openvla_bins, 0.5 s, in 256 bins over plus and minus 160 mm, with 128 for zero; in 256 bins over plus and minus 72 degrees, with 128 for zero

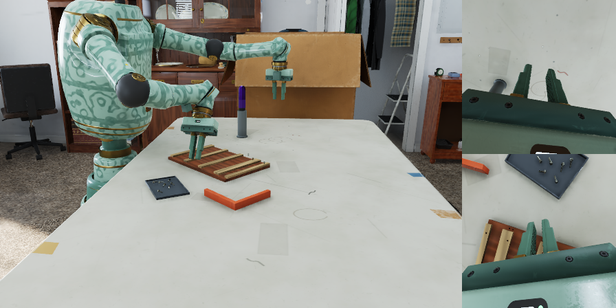R -114 5 1305, -14 97 -19, -95 -8 32, 12. L 212 -253 1808, 1 95 30, 92 10 -37, 26. Base. Camera 458, -1 -95 -30

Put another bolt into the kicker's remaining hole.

82 145 111 95 116 134 26 128 128 128 128 128 128 60 128 128 128
